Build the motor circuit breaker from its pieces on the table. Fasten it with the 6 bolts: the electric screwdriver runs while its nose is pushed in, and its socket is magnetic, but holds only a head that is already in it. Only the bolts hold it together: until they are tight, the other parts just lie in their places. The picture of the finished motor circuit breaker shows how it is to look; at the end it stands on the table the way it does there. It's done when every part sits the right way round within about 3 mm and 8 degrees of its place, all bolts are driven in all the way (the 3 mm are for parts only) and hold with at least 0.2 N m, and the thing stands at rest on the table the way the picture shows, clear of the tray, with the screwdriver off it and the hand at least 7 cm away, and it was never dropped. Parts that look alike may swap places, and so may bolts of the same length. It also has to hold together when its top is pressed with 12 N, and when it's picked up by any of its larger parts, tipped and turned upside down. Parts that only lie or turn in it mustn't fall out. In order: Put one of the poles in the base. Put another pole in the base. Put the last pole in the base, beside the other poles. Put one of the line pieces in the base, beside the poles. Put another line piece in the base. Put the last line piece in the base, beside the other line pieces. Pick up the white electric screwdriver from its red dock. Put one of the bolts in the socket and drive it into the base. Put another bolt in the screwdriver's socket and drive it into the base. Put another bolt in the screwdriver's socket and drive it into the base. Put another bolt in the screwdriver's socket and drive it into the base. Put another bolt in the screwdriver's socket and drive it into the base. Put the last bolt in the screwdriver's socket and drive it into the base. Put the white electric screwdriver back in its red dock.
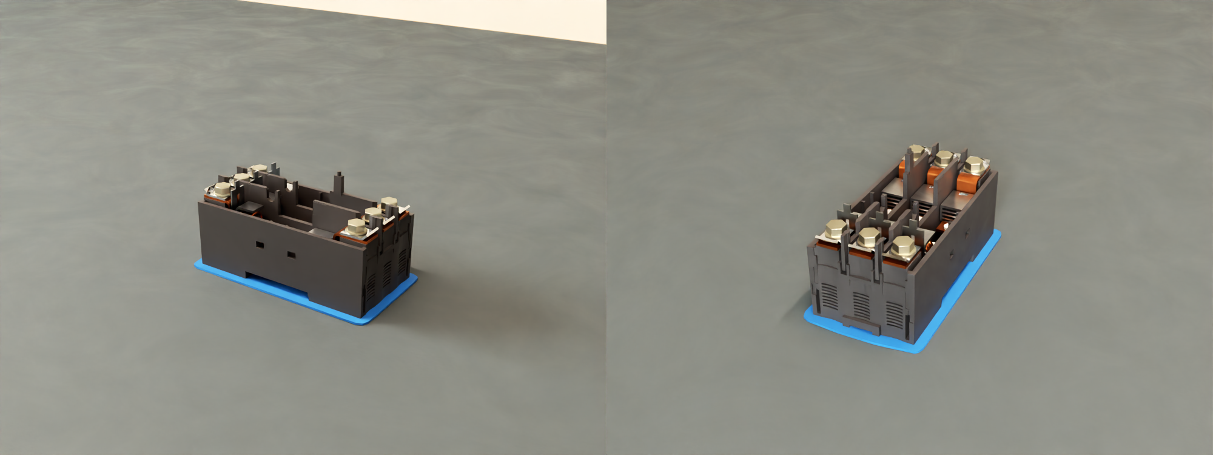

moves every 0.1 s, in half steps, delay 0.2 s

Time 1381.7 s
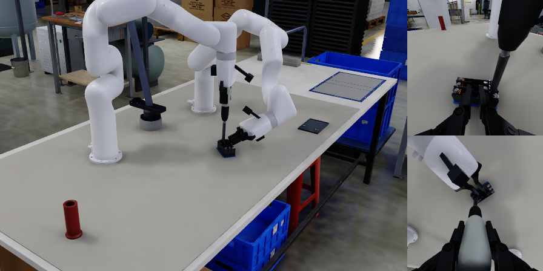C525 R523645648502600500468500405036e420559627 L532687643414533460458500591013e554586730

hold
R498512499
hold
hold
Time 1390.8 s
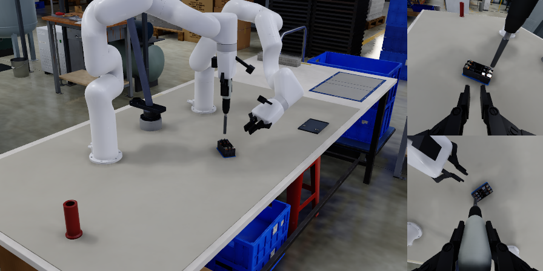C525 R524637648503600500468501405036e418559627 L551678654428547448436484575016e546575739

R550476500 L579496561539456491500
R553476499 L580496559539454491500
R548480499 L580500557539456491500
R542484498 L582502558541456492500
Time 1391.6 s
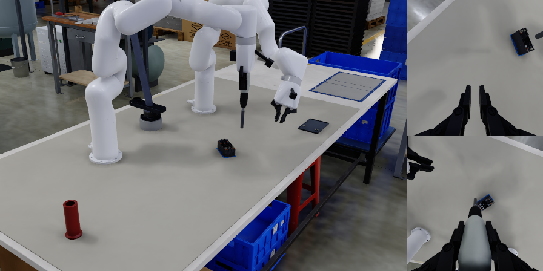C525 R541630648503600500468501405036e435563623 L586678680471583453405468502014e529564747

L579516556541456492500
L578516558539456491500
L575516559539458491500
L567516552536462492500
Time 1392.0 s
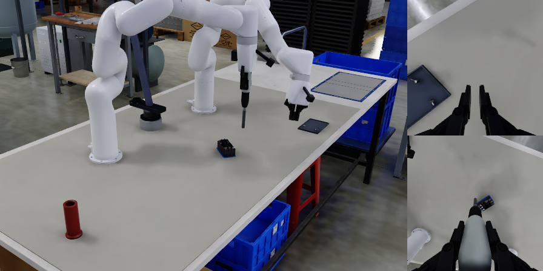C525 R542630648503600500468501405036e436564623 L604681692489596473410479463014e530564746

L557514542529470493500
L546514532523476494500
L531510519515486497500
L517506511510492499500
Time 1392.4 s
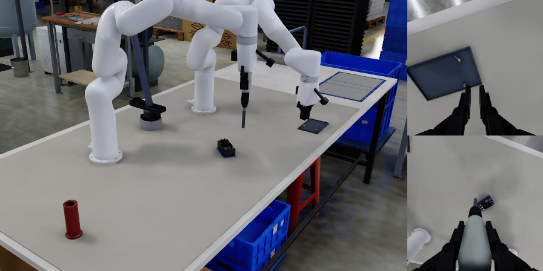C525 R542630648503600500468501405036e436564623 L617684703498600494423495437014e535567743

L506504506
hold
hold
hold
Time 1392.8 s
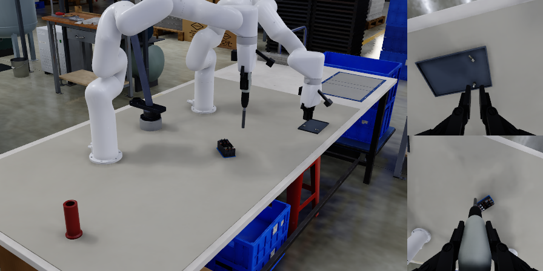C525 R542630648503600500468501405036e436564623 L621685705500600500426500432014e538569740

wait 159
L500506500
L501514503
L499524502500498500500
L499530502
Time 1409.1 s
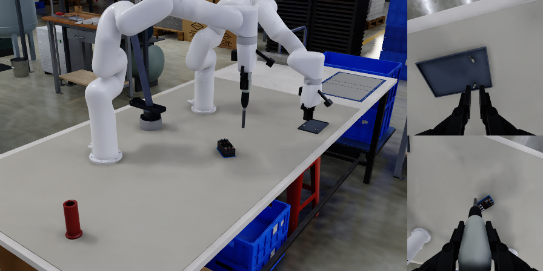C525 R542630648503600500468501405036e436564623 L621686705500600500426500432014e538569740

L500532500
L502530501
L502522501
L500514500
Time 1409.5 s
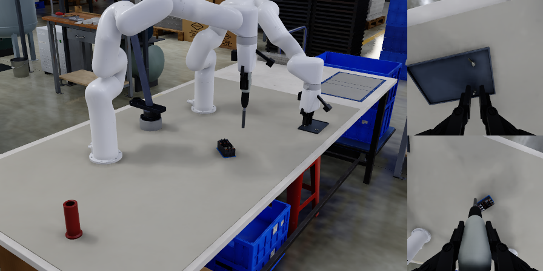C525 R542630648503600500468501405036e436564623 L621692705500600500427500432014e540571739

L500506500
hold
L500500500
L501500498500498500485
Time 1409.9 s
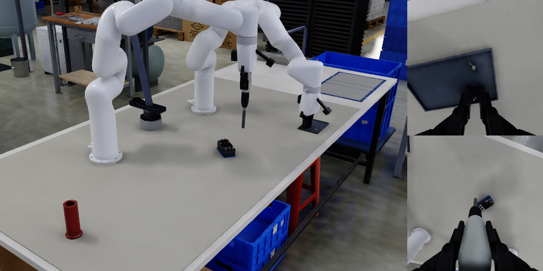C525 R542630648503600500468501405036e436564623 L621695706500600500427500432014e542573738

hold
L500500500500500500500
hold
hold
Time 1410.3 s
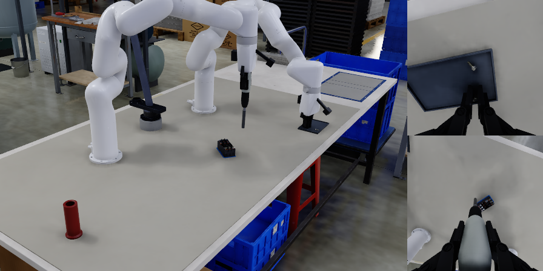C525 R542630648503600500468501405036e436564623 L621695705500600500427500431009e542573738

hold
hold
hold
hold
